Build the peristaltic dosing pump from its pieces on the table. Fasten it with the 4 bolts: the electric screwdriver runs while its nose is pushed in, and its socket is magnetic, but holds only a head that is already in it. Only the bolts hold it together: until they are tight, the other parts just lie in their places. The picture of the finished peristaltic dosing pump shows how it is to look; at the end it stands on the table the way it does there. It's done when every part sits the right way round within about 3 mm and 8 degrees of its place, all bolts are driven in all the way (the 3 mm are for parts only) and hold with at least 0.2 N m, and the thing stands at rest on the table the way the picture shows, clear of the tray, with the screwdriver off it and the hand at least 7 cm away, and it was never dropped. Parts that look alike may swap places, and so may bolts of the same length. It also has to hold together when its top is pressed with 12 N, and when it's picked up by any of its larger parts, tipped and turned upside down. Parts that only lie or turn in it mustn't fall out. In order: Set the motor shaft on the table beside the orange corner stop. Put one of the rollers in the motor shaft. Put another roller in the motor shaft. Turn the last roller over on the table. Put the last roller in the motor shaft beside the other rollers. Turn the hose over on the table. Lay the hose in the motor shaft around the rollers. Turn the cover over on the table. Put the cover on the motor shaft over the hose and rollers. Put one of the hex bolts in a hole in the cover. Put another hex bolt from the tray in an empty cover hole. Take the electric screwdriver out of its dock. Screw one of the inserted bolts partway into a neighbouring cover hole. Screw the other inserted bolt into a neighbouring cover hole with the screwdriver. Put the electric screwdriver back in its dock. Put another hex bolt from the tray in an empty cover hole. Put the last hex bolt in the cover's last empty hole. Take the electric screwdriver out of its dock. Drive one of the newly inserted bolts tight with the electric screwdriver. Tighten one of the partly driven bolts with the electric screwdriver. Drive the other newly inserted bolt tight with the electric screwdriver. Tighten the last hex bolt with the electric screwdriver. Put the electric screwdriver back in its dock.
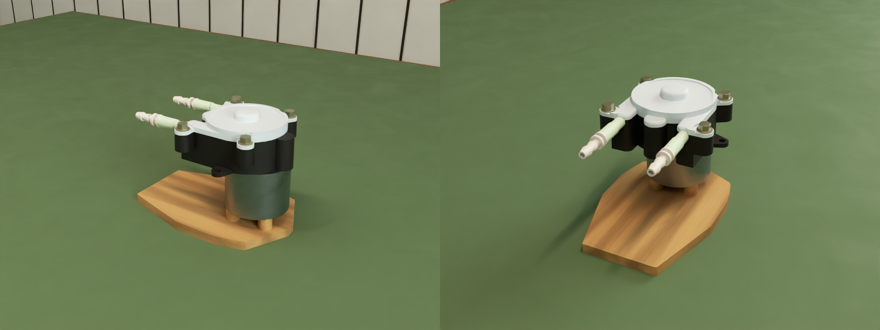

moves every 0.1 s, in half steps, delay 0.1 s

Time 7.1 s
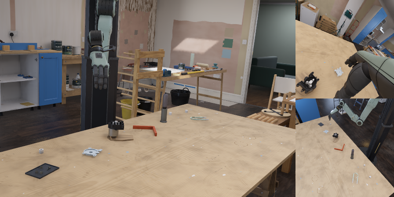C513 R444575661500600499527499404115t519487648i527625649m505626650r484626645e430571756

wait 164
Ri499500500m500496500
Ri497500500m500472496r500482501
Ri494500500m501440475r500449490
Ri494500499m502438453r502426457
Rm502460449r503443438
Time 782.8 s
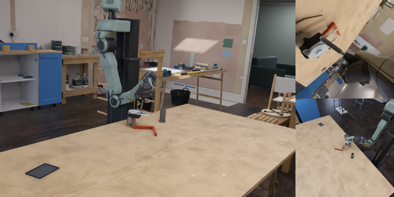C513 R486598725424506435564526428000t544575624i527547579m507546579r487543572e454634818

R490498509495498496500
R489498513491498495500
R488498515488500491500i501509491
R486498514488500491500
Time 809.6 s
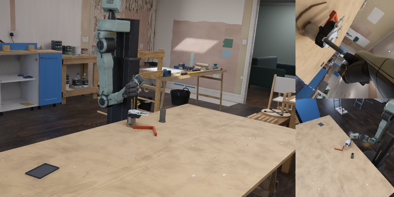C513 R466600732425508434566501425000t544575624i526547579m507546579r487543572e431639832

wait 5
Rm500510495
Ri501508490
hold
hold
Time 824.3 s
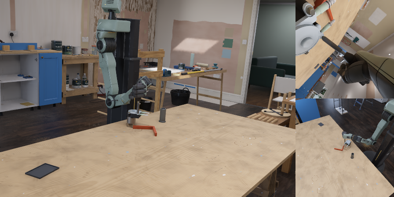C513 R478596712425503434566503425000t544575624i527547579m507546579r487543572e446636818

hold
hold
hold
R498504499m500509494
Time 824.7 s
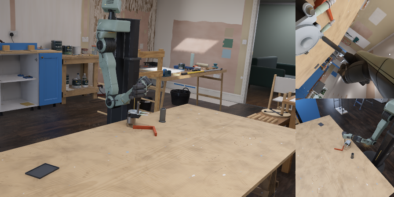C513 R478597712425503434566503425000t544575624i527547579m507546579r487543572e446636818

R496510499
R494512498
R495516496
R495514496
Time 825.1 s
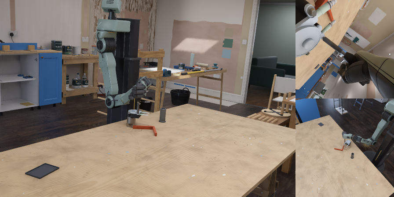C513 R477598711425504434566502425000t544575624i526547579m507546578r487543572e446636818

R495512496i501508490
R495512496
hold
R497514497
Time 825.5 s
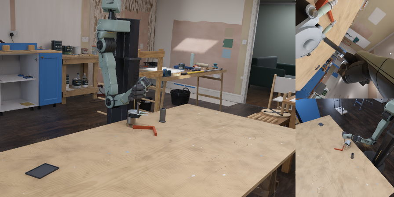C513 R477599711425506434566502425000t544575624i527547579m507546578r487543572e445636818

R496514499498500506500
R496516499m500510495
hold
hold
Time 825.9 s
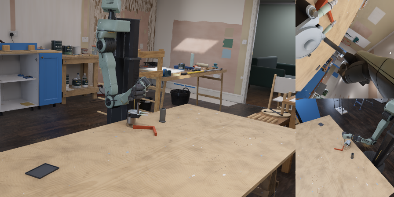C513 R477599711425506434566501425000t544575624i527547579m507546578r487543572e445636818

R499516497
hold
hold
hold
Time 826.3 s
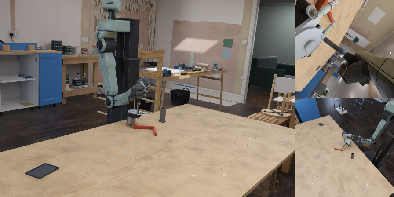C513 R477599711425507434567501425000t544575624i527547579m507546579r487543572e445636818

hold
R499516497
hold
hold
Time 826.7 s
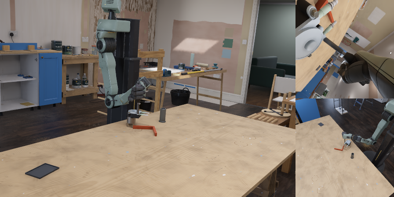C513 R477600711425507434567501425000t544575624i527547579m507546579r487543572e445636818

R499516497
hold
hold
R498516499m500509494
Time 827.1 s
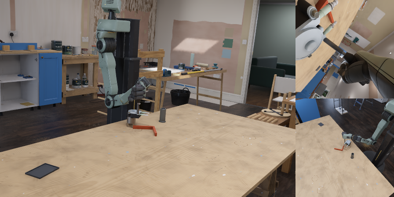C513 R477600711426507433567501426000t544575624i527548579m507547579r487543572e445636818

hold
hold
R499518497
Ri502508489
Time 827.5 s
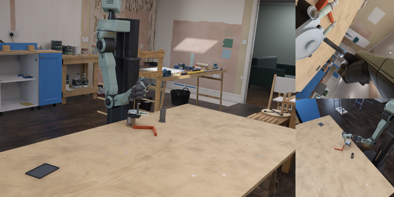C513 R477600711425507434567501425000t544575624i527548579m507546579r487543572e445636818

hold
hold
hold
hold
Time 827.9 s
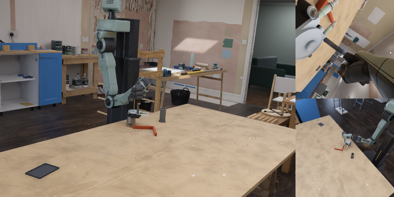C513 R477600711426507434567501425000t544575624i527547579m507546579r487543572e445636818

hold
Ri501508490
hold
hold
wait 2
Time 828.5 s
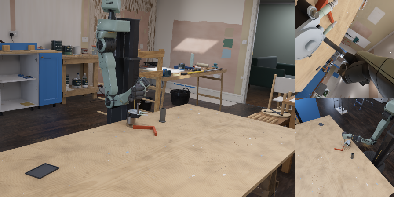C513 R477600711426507434567501425000t544575624i527547579m507546579r487543572e445636818

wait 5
Ri500508490
hold
hold
hold
hold
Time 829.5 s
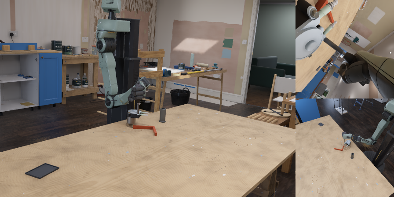C513 R477600711426507434567501425000t544575624i526548579m507546579r487543572e445636818

hold
Rr500508492
Ri501508489
hold
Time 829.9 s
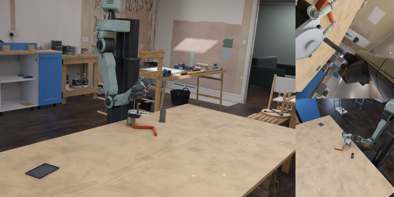C513 R477600711426507434567501425000t544575624i526548579m507546579r487543572e445636818

hold
hold
hold
hold
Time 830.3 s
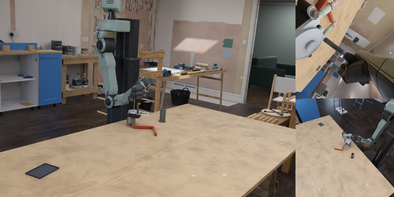C513 R477600711426507434567501425000t544575624i527547579m507546579r487543572e445636818

hold
Ri502508490
hold
hold
hold
Rr499508493
Ri501508490
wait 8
R501514498r500509493
R504504501
R507494505i500508490
R505484504
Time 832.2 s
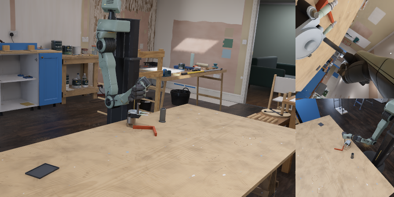C513 R477599711425506434566502425000t544575624i527547579m507546579r487543572e445636818

R503480503
R503472503
R501476503
R500488500
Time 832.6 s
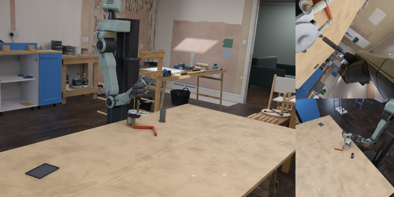C513 R478594711425503434566503425000t544575624i527548579m507546579r487543572e447636817

R500496500
Ri501508490
hold
Rr499508493
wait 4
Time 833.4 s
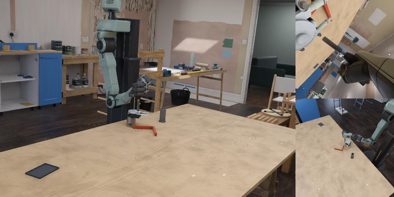C513 R478594711425503434566503425000t544575624i527548579m507546578r487543572e447636817

hold
hold
hold
Rm499509494
hold
hold
hold
hold
hold
hold
hold
Rm500510495
hold
hold
hold
Rr499508493
hold
hold
hold
hold
hold
hold
Rm500509494
hold
hold
hold
hold
hold
hold
hold
hold
hold
hold
hold
Rm500510495
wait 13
Rm500509494
hold
hold
hold
hold
hold
Ri502508490
hold
hold
Ri501508490
hold
hold
hold
R502492501501498498500
R507480505501494498500
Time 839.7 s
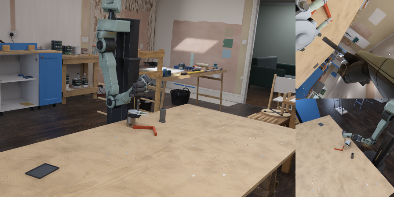C513 R478593711425503434566503425000t544575624i527547579m507546579r487543572e447636817

R517474513501488498500i500508490m500510495
R532478523500478500500r500509494
R543482529500470500500
R546484530503468499500
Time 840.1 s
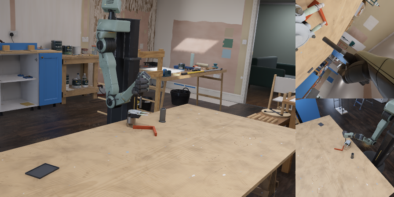C513 R483589715434503425575503434000t544575624i527548579m507546579r487543572e447636818

R548486531501466498500
R550492531501464498500r499508493
R550494533500464500500
R550496533500464500500
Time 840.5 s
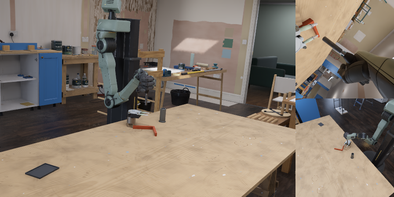C513 R495586721456503410590503456000t544575624i527548579m507547579r487543573e444637822

R550496531501464498500
R551498530501464498500
R551502530501464498500
R552506532502464501500
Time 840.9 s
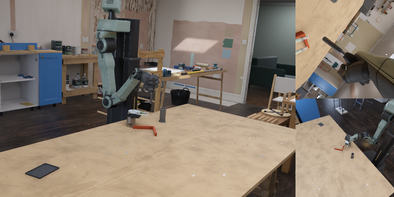C513 R507586728481502402598503481000t544575624i527548579m507547579r487543573e439638825

R551506534502464501500r499508492
R550506531501462498500m499509494
R549510529501462498500
R548512531502464501500i501508490
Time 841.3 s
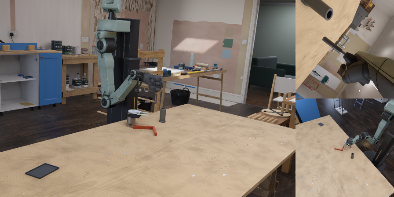C513 R520588735508502400600503509000t544575624i527548579m507546579r487543572e436639827

R550514533502464501500m500509494
R551518534502462501500
R550520531501464498500
R545520527501468498500
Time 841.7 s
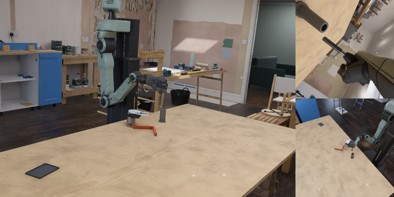C513 R532591742534502406594503535000t544575624i527548579m507546579r487543572e435639828

R538518525502472501500
R529512519502478501500
R517508511502486501500
R508504503
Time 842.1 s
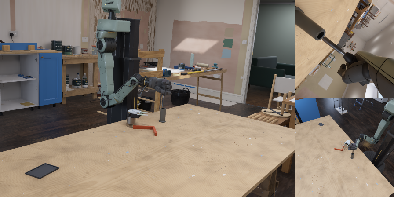C513 R540595748551502414586503551000t544575624i527548579m507546579r487543572e435639828

R502500501
hold
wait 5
R500498500501500503500
hold
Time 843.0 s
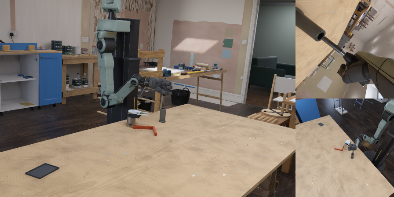C513 R540595748552502415585503552000t544575624i527548579m507546579r487543572e435639827

hold
hold
Ri502508490
hold
hold
Rm500509494
Ri501508490
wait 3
Rr499509493
Ri500508490
R500502500
R500508500
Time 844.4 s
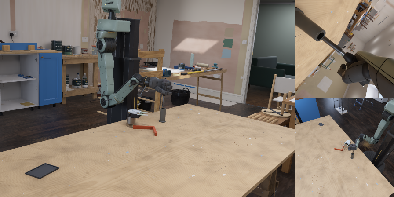C513 R540595748552503415585504552000t544575624i527548579m507546579r487543572e435639827

R498508499
hold
R500500500
hold
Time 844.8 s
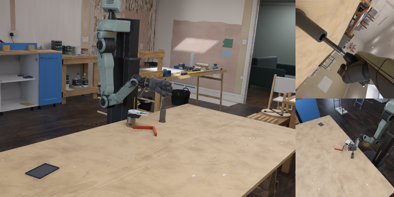C513 R540596748552503415585504552000t544575624i527548579m507546579r487543572e435639827

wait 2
R500502500i501508490
R500506500
R500508500
R500506500
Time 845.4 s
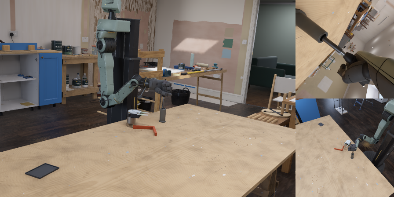C513 R540597748552503415585504552000t544575624i527548579m507546579r487543572e434639828

R500506500
R500508500
R499506502
R497506501
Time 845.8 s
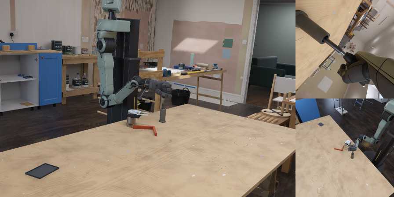C513 R541599747552503415585504552000t544575624i527548579m507546579r487543572e434639828

R498506499
hold
R500502500502500501500
hold
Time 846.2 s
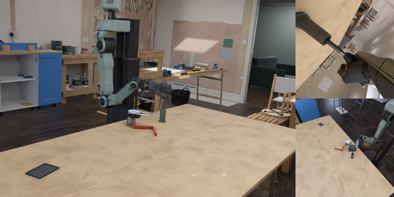C513 R540600747552503415585504552000t544575624i527548579m507546579r487543572e433639829

hold
hold
R500504500
R500518500
R500532500
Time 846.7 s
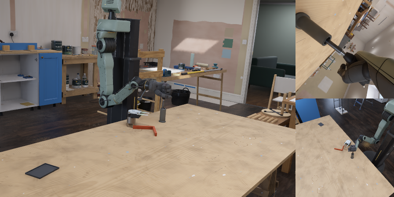C513 R540601747552503415585504552000t544575624i527548579m507546579r487543572e433639829

R499538502
R499538502
R500538500
R500536500
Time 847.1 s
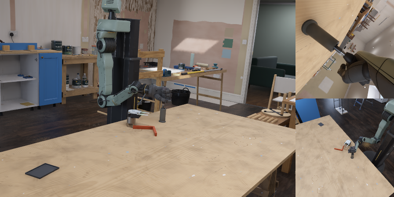C513 R541609748552503415585504552000t544575624i527548579m507546579r487543572e429639832

R498534499r500509493
R497526501
R499512502
R500502500
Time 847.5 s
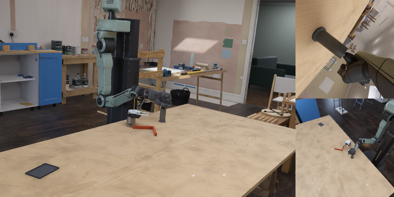C513 R540616747552503415585504552000t544575624i527548579m507546579r487543572e427640834

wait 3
R500500500r499508493
R500502500
R500504500
R499504502
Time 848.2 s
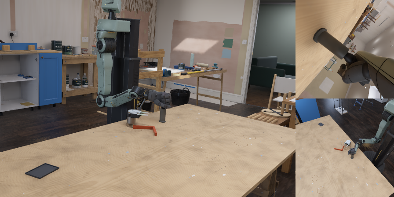C513 R541617747552503415585504552000t544575624i527548579m507546579r487543572e427640835

R499502502
R500502500
R500504500
hold
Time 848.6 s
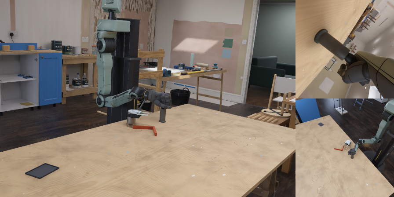C513 R541618748552503415585504552000t544575624i527548579m507546579r487543572e427640835

R498504499
hold
Rr499509493
hold
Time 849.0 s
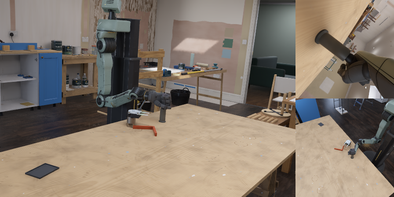C513 R541618747552503414586503552000t544575624i527548579m507546579r487543572e427639835

hold
hold
hold
hold
R497502501
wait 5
R498502499
Rr498508494
hold
hold
hold
R497502501498498499500i500502499m500501499r501501499
Rt498495506i500496515m500500504r501501501
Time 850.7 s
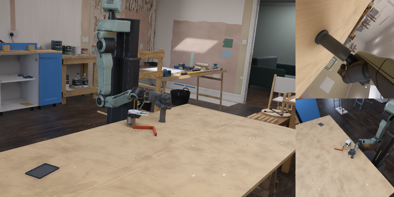C513 R541619747551504414586503551000t544575624i527548579m507546579r486543572e427640835

Rt497476519i500504546m500504530r500498518
R499500497499498502500t490441527i502538568m499530559r498517553
Rt482431519i504579554m498563562r496557569
Rt483445507i502568525m498573540r497581552
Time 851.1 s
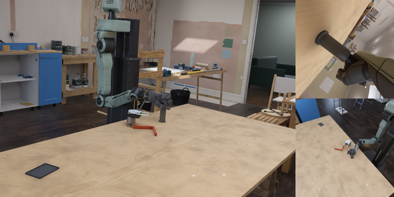C513 R540619748551503414586503552000t541551643i527551626m507549610r487540595e426640835

Rt486467497i498539501m499544513r499567520
Rt491482496i498513497m500519501
Rt495489497i498506498m500510499r500512498
R498500499i498504499
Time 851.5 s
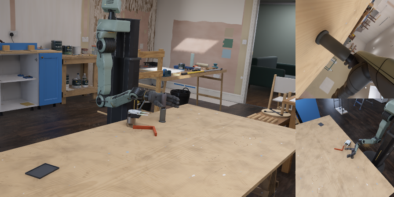C513 R540619748552503414585504552107t522493649i529621650m505616650r484621647e426640835

R491498512i499502500
R483494528
R477490545
R472486553
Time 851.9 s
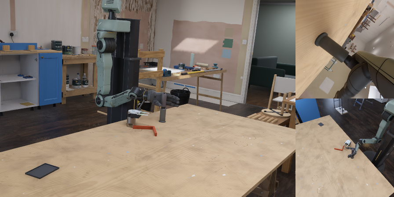C513 R539618750552503415585504552115t520487648i527624649m505625650r484626646e424639837

R466486556
R466486556
R466486556
R469488555
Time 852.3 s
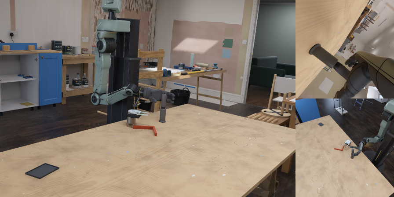C513 R531615763552503415585504552115t520487648i527623650m505625650r484626646e414638845

R474490546
R482494532
R490498515
hold
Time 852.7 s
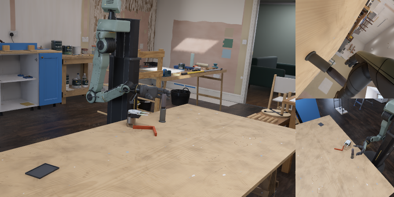C513 R526613773552503415585504552115t520487648i527623650m505625650r484626646e405636850

hold
hold
hold
hold
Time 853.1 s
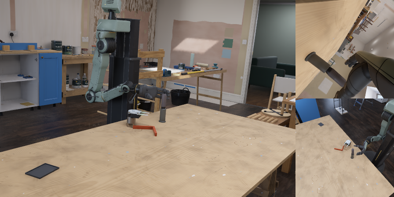C513 R525613773552503415585504552115t520487648i527623650m505625650r484626646e404636850

hold
hold
hold
hold
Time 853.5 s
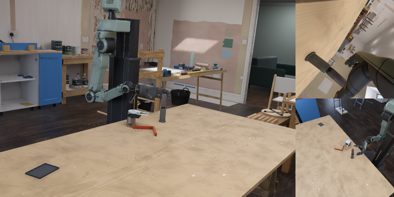C513 R525613773552503415585504552115t520487648i527623650m505625650r484626646e404636850

done
